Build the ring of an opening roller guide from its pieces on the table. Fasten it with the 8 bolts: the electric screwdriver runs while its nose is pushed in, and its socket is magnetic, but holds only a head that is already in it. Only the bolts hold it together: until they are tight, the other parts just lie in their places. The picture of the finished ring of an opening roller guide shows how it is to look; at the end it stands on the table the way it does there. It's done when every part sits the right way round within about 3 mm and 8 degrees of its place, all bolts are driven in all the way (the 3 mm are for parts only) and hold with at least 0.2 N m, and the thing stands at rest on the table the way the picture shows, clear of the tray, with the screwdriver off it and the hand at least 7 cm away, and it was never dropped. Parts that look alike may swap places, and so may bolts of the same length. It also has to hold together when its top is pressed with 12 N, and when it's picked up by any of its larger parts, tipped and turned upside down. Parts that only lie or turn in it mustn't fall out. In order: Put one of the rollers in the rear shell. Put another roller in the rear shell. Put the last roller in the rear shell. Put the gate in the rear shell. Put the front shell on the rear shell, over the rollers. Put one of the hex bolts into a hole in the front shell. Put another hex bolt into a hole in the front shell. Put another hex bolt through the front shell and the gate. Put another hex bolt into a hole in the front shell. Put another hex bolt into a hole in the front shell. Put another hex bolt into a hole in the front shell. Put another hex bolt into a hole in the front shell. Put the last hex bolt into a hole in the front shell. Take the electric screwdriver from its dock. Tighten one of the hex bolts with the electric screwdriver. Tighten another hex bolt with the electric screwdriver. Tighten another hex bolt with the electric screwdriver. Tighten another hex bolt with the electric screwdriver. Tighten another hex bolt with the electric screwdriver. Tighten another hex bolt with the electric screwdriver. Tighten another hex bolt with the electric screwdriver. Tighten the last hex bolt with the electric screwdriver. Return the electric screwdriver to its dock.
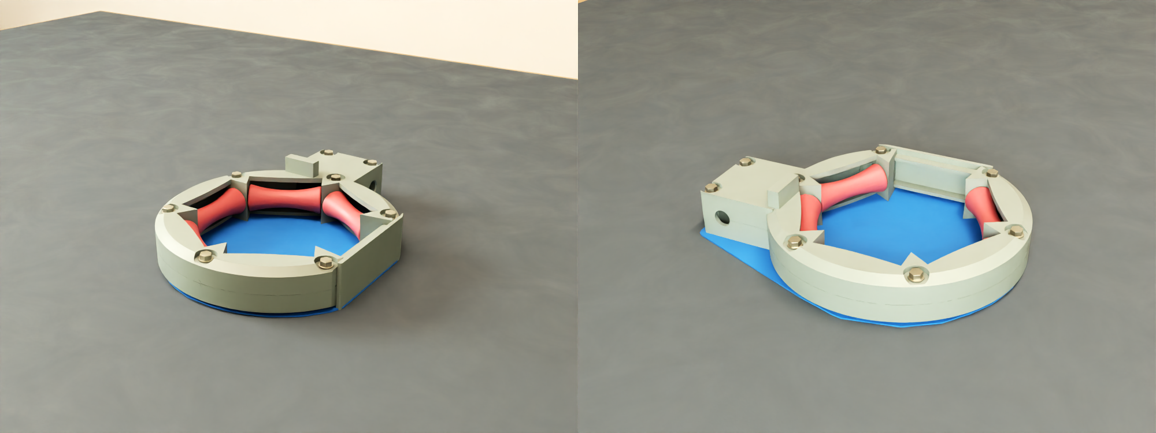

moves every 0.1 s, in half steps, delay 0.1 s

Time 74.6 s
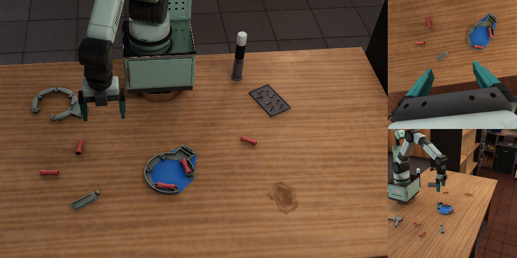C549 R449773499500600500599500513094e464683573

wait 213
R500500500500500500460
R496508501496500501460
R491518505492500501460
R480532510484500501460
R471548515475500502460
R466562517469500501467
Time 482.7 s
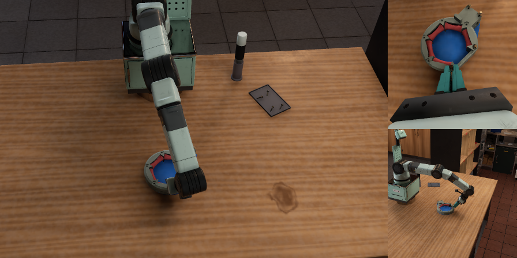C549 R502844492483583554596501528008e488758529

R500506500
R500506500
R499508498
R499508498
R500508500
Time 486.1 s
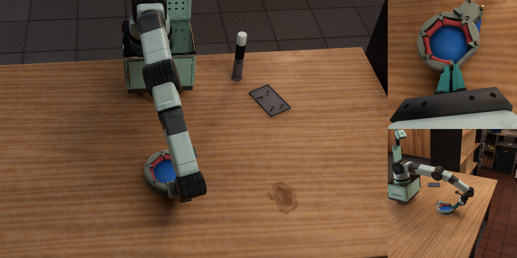C549 R502848491483583554596501528008e488762529

hold
hold
hold
hold
hold
hold
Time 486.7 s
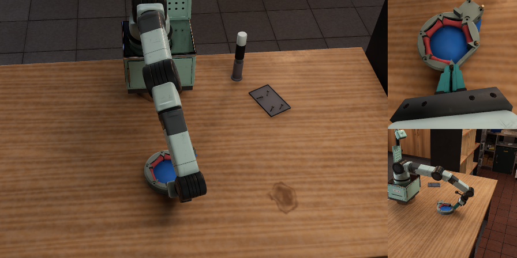C549 R502848491483583554596501528008e488762529

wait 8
R500500500500498500514
R500500500500498500507
hold
hold
hold
hold
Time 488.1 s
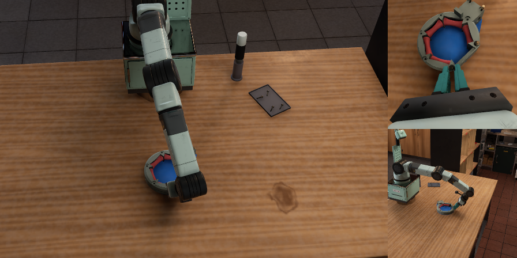C549 R502848491483583553596501529015e489762529

R500496500
R499488498
R506476500497502499500
R516464510494504500500
R527462527488506502505
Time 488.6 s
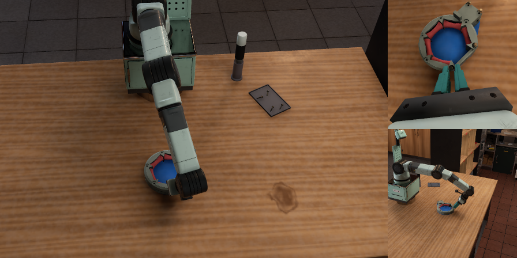C549 R503844492484584552596501528015e488759529

R542468546480508502500e495384516
R555478560473510502500
R562488569469510501497
R568496575467512502500
R568500577467514502500
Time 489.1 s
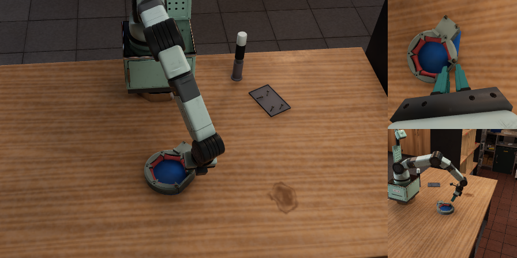C549 R516838506485593533598509519017e490730535

R566500576467512502500
R568500575467512502500
R568500575467512502500
R570498576467512502500
R570498574465512503500
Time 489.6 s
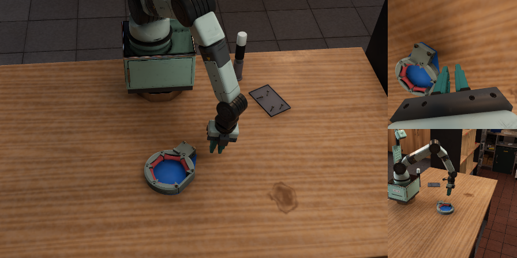C549 R535838526485599504599515504017e509712551

R569498573465514503500
R566498569467514502500
R565498572467512502500
R563500574466512505500
R562498575466512505500
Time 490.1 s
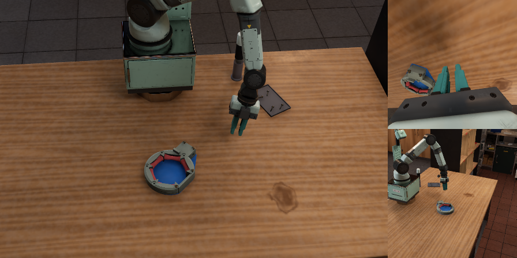C549 R553838546482595475598516487017e539708584

R564496576465512503500
R564496576467512502500e543540642
R567496578467512502500
R565498578465512503500
R565500580465512503500
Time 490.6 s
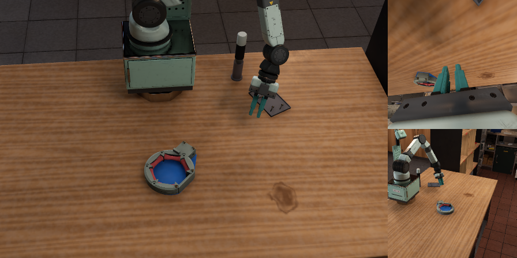C549 R571837566475582449595511471017e554718624

R563500579465512503500
R557506574468512504500e510576572
R555520573470512503500
R545534561471510503500
R530544541480506502500
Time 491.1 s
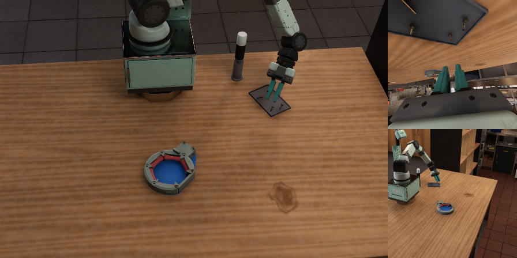C549 R587839587465562430591503458017e558738648

R517548522488504502500
R509542508494502500500
R503530501
R502516499
R502508499
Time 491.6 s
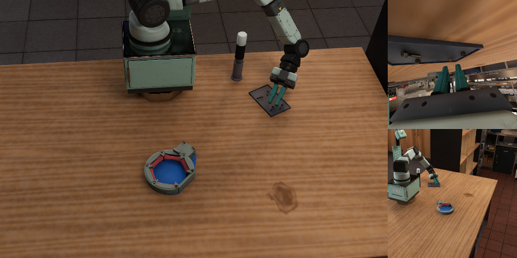C549 R590849591463556426589500455017e559756651

hold
hold
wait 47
R500502500
R501506502
R499510503
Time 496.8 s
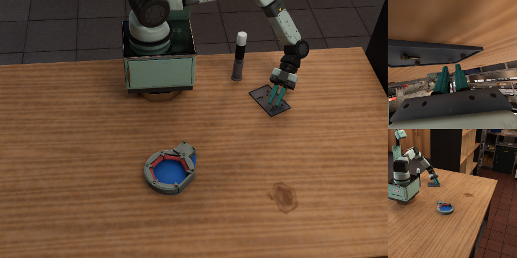C549 R590850591463556426589500455017e559757651

R498510501
R499510498
R500510500
R500508500
R500506500
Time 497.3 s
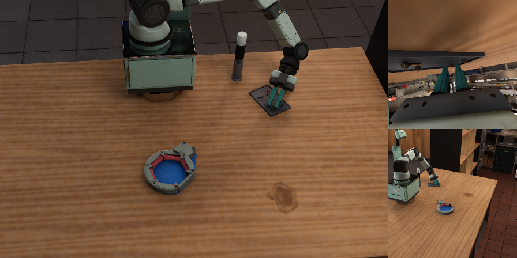C549 R590853591463556426589500455017e560759651

R500504500
R500500500
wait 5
R500500500500500500483
hold
hold
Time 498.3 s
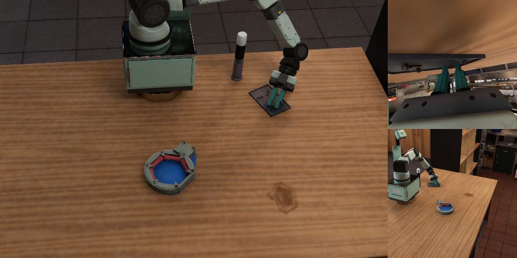C549 R590853591463556426589500455017e560759651

hold
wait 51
R498494501
R497486499
R494472495504496501500
R488458487511492503500
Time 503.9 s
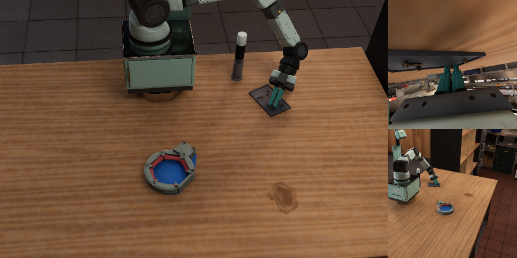C549 R590852591463556426589500455008e560758651

R481452479520488504500
R469452470525484505500
R459460463528480504500
R449472457531480505500
R444484455531480505500
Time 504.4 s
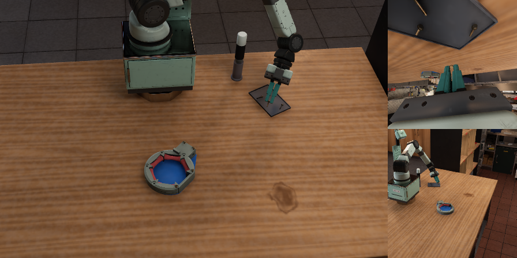C549 R583840584471568433594510469008e557735647

R443490451531480505500
R442494449531480505500
R442496449531480505500
R442498449531480505500
R440498450531480505500
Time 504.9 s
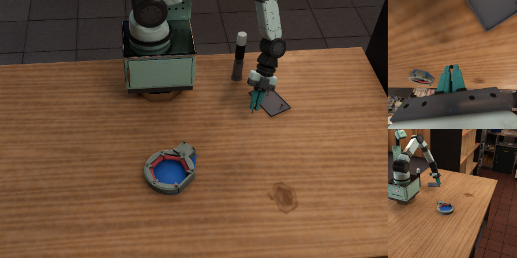C549 R567838571478584451598520492008e553716628

R441500452531480505500
R441500452531480505500
R443502451531480505500
R443502451531478505500
R439502452533478504500
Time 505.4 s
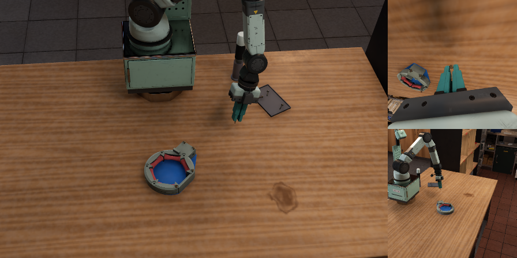C549 R551838558482595473596523517008e542706596

R439502454533480504500
R438500450531480505500
R440498450531480505500
R440496450531480505500
R437494453531480505500
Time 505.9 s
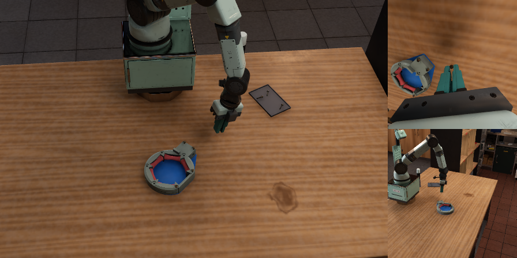C549 R535838545481598499589518543008e519705563

R436496451531480505500e410528428
R436500451531480505500
R437502453531480505500
R438502457528480504500
R446510461525482505500
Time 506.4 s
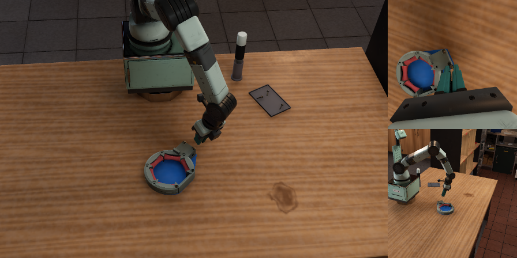C549 R518837532475594523578506562008e497713545

R461522468518486505500
R475528481511492503500
R488528489
R497522497
R500514500
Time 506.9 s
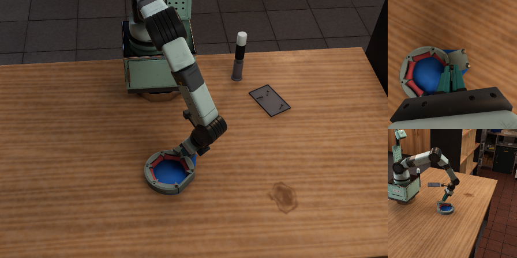C549 R508842525470589534571497570008e491724538

R502506499
hold
hold
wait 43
R500502500
R500504500
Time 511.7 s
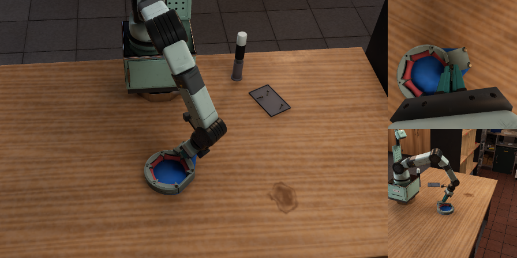C549 R508844525470589534571498570008e491725537

R500506500
R500506500
R500506500
R500506500
R500506500
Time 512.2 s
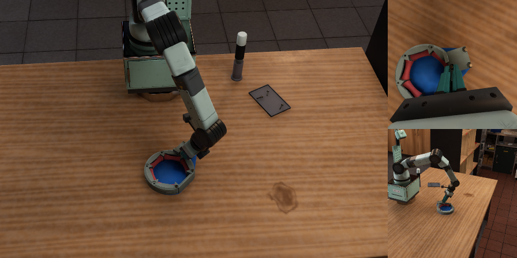C549 R508845525470589534571498570008e492726537

R501504502
R501502502
R500502500
hold
hold
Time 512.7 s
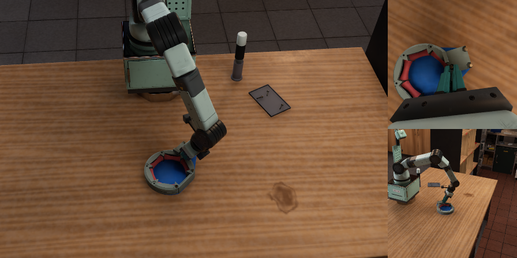C549 R508846525470589534571498570008e492727537

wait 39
R500500500500500500514
R500500500500500500507
hold
hold
hold
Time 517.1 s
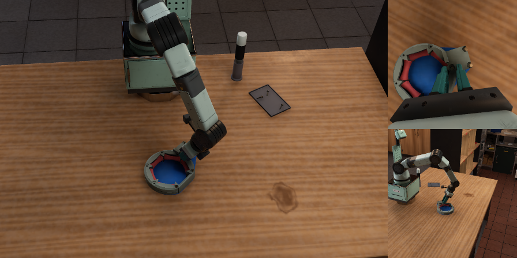C549 R508846525470589534571498570022e492727537

hold
hold
hold
R500496500
R502488499
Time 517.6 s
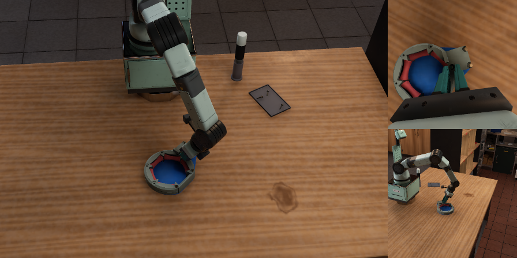C549 R508846525470589534571498570015e492727537

R506478500498500501500
R514470506496504499500
R529466518491510499505
R546472532482516497500
R557484541478520497500
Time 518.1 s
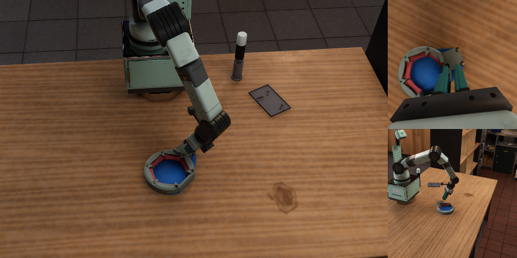C549 R513840528472591530575501566016e493721540

R568492548474522498497
R569498552474524498500
R569498554473524496500
R568498554473524496500
R570500555472524496500e576478568
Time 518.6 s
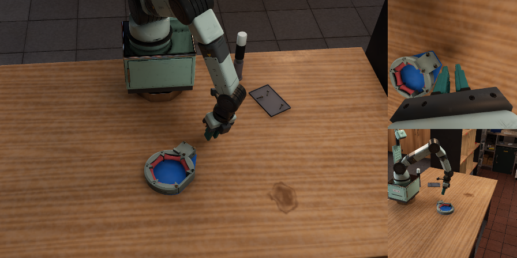C549 R531838541479597512587513547017e508710552

R569502552472524498500
R569500552473524496500
R567498552473526496500
R566498550472526496500
R566500550472524498500
